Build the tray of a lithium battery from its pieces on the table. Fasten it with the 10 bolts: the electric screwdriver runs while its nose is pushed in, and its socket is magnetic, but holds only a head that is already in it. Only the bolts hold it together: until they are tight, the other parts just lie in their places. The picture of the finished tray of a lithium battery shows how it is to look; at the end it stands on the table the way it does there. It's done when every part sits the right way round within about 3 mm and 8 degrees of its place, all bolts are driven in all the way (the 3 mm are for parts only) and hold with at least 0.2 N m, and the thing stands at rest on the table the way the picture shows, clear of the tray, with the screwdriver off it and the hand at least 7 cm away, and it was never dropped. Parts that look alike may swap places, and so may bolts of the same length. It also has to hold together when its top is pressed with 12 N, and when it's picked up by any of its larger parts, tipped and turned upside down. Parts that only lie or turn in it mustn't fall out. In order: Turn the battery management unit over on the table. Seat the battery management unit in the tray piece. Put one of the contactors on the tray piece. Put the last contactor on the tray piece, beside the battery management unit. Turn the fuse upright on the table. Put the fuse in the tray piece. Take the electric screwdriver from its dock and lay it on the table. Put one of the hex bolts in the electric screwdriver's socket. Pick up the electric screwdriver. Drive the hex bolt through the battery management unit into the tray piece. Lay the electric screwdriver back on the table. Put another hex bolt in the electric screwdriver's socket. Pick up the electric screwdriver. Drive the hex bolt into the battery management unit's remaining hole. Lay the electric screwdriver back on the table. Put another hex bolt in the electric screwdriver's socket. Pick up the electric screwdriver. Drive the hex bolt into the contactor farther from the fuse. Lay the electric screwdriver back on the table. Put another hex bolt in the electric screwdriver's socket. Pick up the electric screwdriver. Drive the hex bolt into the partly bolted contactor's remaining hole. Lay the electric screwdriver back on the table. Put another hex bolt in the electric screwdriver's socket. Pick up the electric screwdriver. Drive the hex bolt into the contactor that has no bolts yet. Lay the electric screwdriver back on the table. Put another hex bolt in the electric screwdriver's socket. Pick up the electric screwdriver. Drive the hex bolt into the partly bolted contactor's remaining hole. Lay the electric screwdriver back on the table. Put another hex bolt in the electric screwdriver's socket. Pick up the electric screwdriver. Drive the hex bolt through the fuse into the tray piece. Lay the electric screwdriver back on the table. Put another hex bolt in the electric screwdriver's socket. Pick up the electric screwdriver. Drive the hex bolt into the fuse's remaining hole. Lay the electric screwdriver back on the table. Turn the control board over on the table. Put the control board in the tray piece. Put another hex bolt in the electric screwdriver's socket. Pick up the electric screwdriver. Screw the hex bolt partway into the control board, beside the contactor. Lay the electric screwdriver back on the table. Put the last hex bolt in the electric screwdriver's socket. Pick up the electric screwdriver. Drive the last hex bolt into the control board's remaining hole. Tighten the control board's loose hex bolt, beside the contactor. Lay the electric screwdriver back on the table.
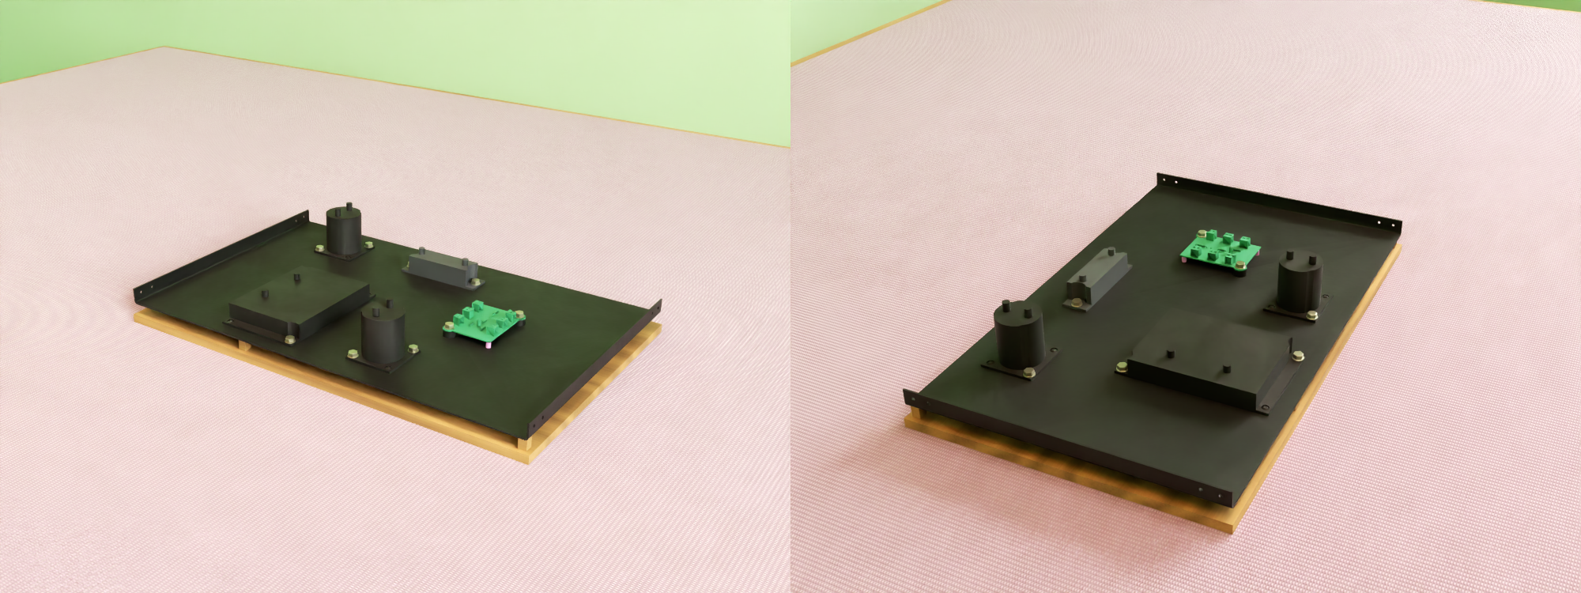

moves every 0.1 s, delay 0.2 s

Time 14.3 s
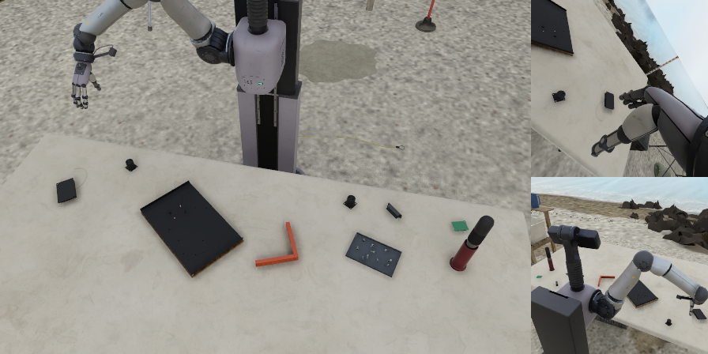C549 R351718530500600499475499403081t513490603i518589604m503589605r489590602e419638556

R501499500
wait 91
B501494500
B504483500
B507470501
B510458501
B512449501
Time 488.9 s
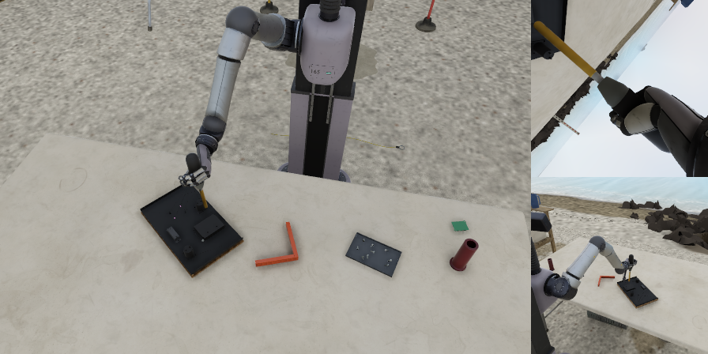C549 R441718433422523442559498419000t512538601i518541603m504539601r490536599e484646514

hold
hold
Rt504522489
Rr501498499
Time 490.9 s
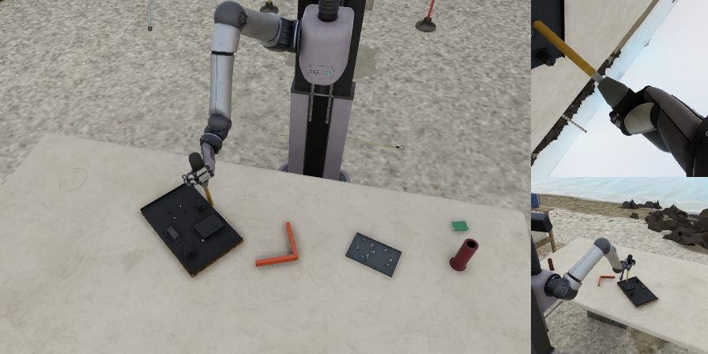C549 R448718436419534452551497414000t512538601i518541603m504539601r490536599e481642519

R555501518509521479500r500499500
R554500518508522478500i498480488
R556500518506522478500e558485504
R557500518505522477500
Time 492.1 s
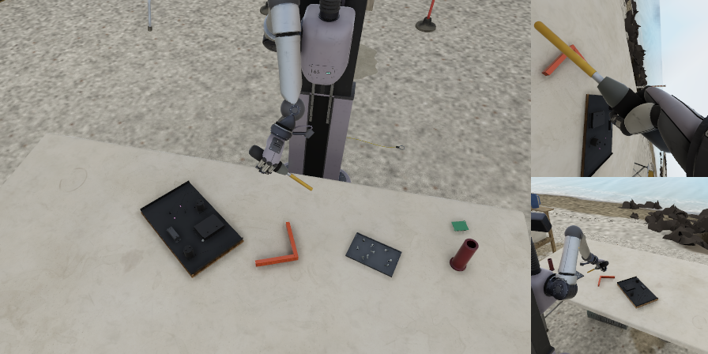C549 R500733455465593509471498404000t512538601i518541602m504539601r490536599e512633518

R528545515487526474500
R525546514487524478500
R521545513488520482500
R515542509491515487500
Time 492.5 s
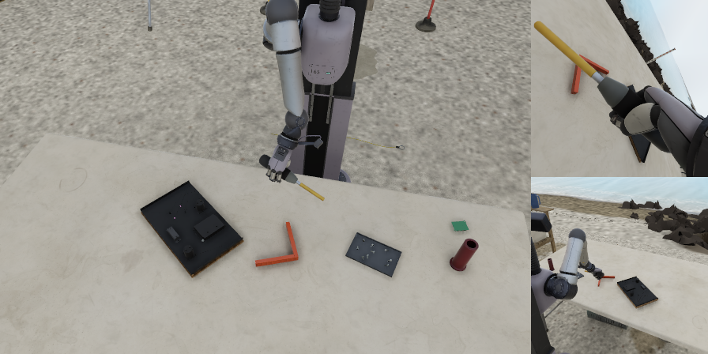C549 R510750460496600502443499418000t512538601i518541602m504539601r490536599e511641511

R509540506494510492500
R505539503496505495500
R503538502
R502531501
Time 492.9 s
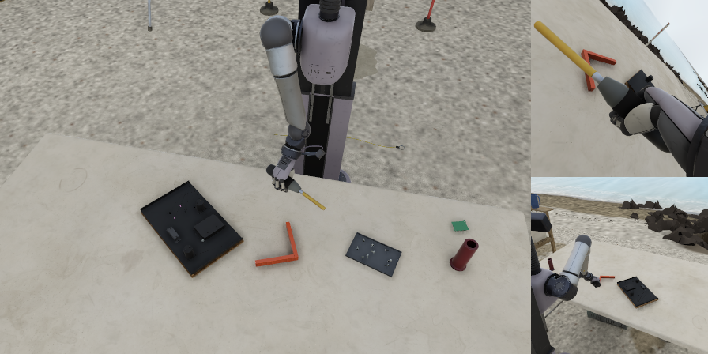C549 R515765461508599493432500427000t512538601i518541602m504539601r490536599e507653503

R501518501
R501506501
hold
hold
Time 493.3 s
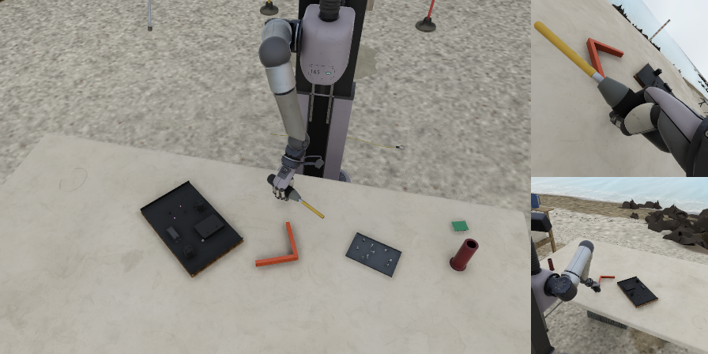C549 R515773462509599492431500427000t512538601i518541602m504539601r490536599e507661499

hold
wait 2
R501498501500500501500i498480487
hold
R501500500
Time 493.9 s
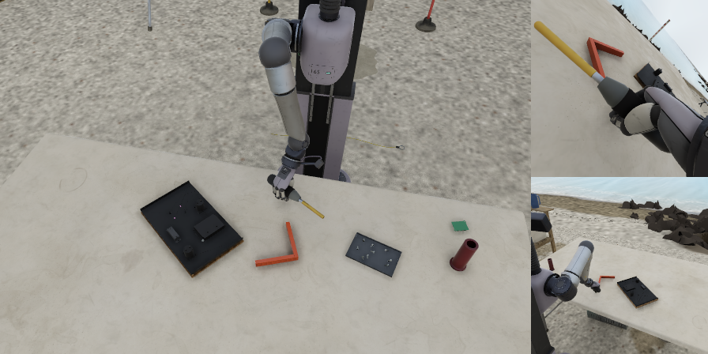C549 R515773462509599492431500427000t512538601i518541602m504539601r490536599e507661499

R501502500t503521490
R501504500
R501505500
R501504500
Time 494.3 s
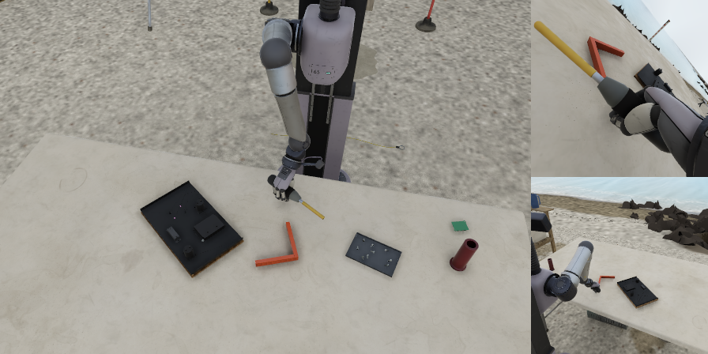C549 R515775462508599492431500427000t512538601i518541602m504538601r490536599e507662499

R501504500
R500504500
R500505500
R500505500
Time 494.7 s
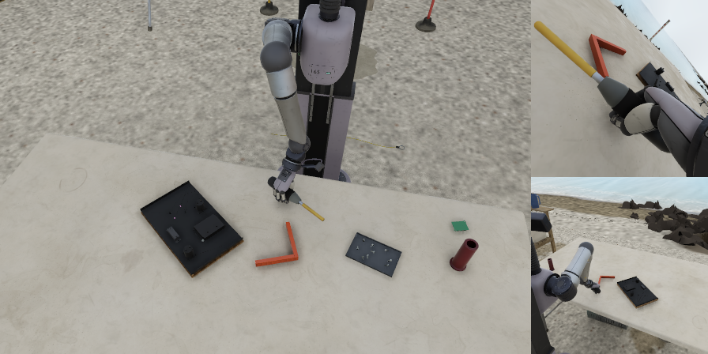C549 R515777461508599492431500427000t512538601i518541602m504538601r490536599e508664498

R500505501
R500505501r501498499
R501504501
R501504501
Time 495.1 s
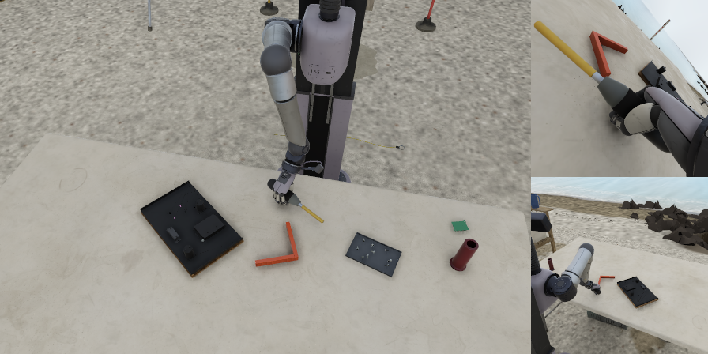C549 R515779461508599492431500427000t512538601i518541602m504538601r491536599e507666498

R501498501r500499499
hold
hold
hold
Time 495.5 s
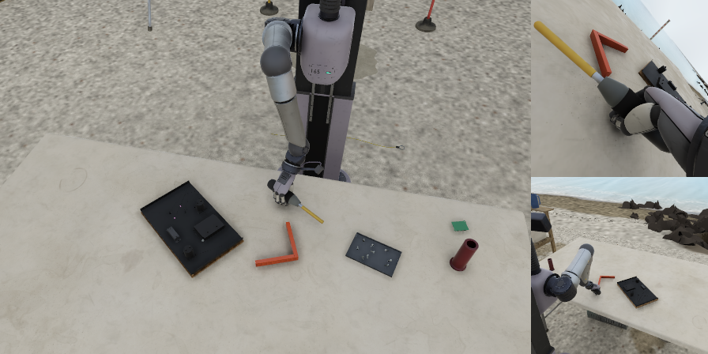C549 R515779461508599492431500427000t512538601i518541602m504538601r491536599e508667498

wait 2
Rr500500501
R501499500t503518492i498482489m500498499r500500501
Rt501508497i499492496m500499499r500499500
Rt500499500i500501500m500501500r500499499
Rt500498500i500502500m500502500r500502499
Rt500497500i500502500m500503500r500504500
Rm500503500r500503500
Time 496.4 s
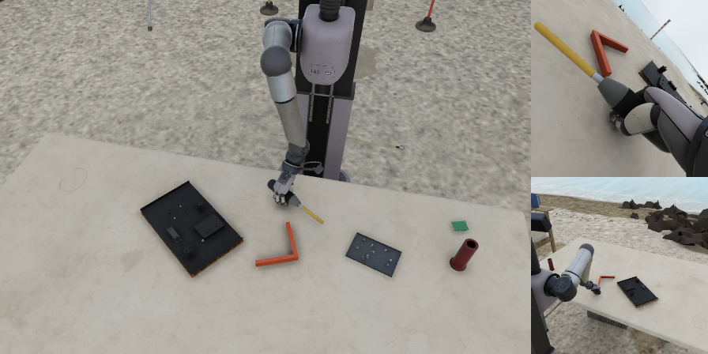C549 R515779461508599492431499427000t512536601i518543603m503539602r491536599e508667498

Rt500498500i500502500m500503500r500502500
Rt500493502i500507501m500509502r500511502
Rt500490503i500510502m500510503r499513502
Rt500488504i500511503m500510504r499512502
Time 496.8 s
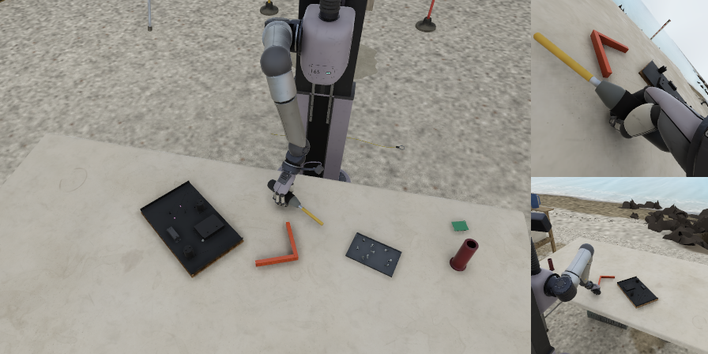C549 R515779461508599492431500427000t512534601i518545603m503542601r491540599e508667498

Rt501487503i500510502m500510503r499509502
Rt501487502i500508501m500509503
Rt501487501i499507500m500510502r500503500
Rt501489501i500499500m500509502r500502500
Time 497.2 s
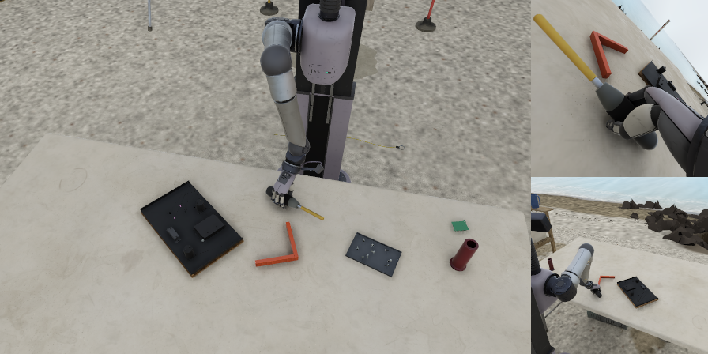C549 R515779461508599492431499427018t512525604i518558606m503552604r489555602e508666498

Rt500490500i500498500m500511502r500503500
Ri500497500m500510502
Rt500493500i500501500m500512502r500504500
Rt500497500
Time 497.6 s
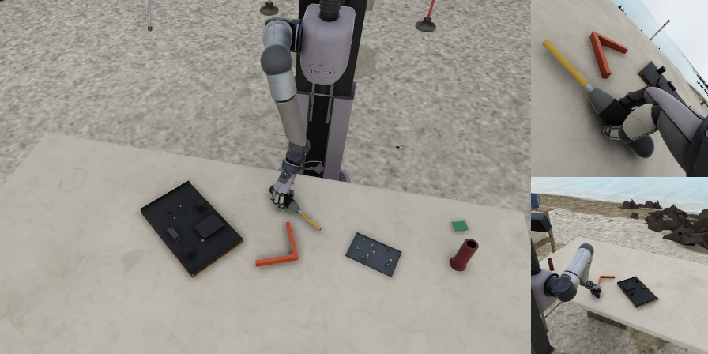C549 R515779461508599492431499427033t513514605i518560606m503558604r489558602e508666498

Ri500504500m500513502r500505500
Rt500504500m500512502
Rt500502500i500505500m500515501r500505500
Ri500504500m500514501r500504500
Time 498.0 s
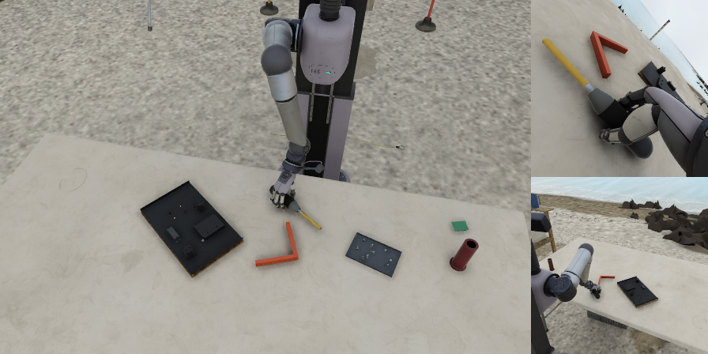C549 R515779461508599492431499427040t513510605i518562606m504563605r489563602e508666498

hold
hold
Rm500506501
Rm500504502
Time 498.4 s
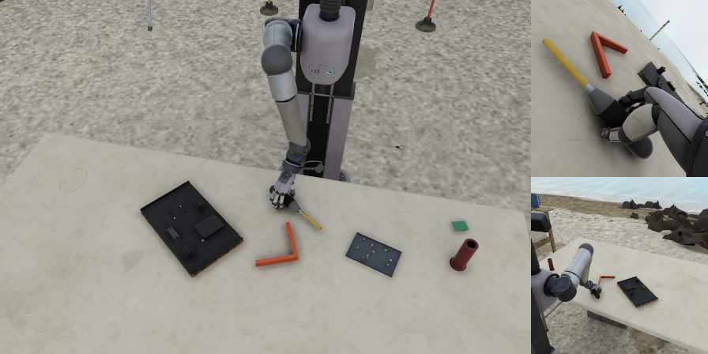C549 R515779461507599491431499427045t513511605i518566606m504572605r489567602e508666498

Rt499501499m500507501
Rt500507499i500497500m500500501
Rt500513498i500494499m500497500
Rt500499500i500501500m500495500
Rt500496500i500503500m500494500
hold
R501501502t500492500i500506500m499500501r500505500
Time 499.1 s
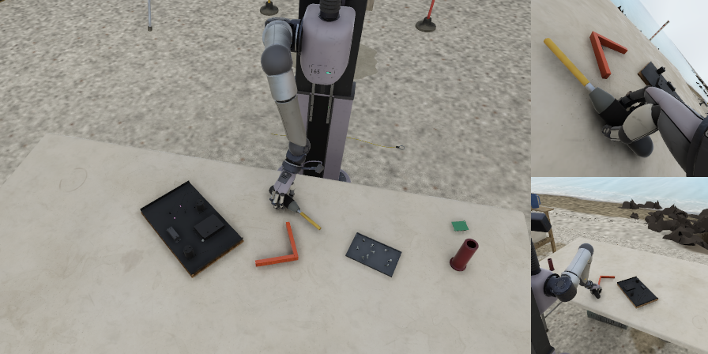C549 R515779461507599491431499427038t513517604i518564605m504570605r489567602e508666498

R501497503
R502490503502501501500t500492500i500507500m499504501r500507500
R501482501503502503500i500506500m499506501r500506500
R502473500505502505500t500496500m500505500
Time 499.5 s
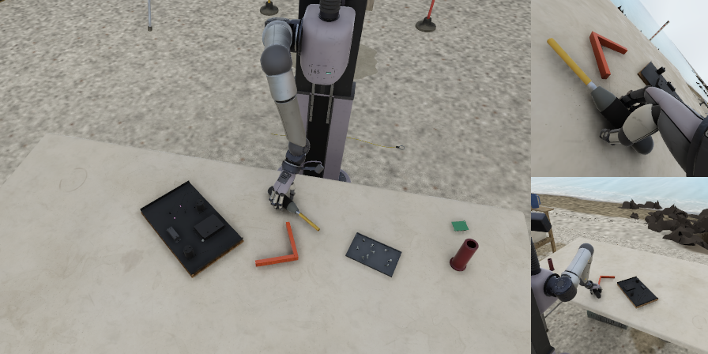C549 R515778461507599492431499427049t513508604i518571605m503570605r489571602e508665498

R503465499506502507500
R503466499506502506500e507473511
R502478500505501504500
R501490500
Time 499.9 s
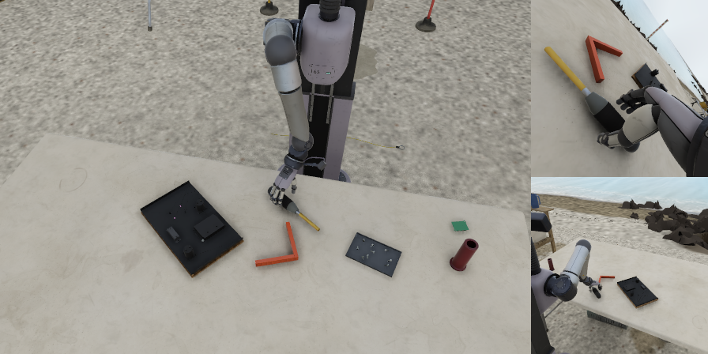C549 R516769461501600497430499429059t513504604i518576606m503575606r489576602e513656501

R500497500t500499500
hold
hold
hold
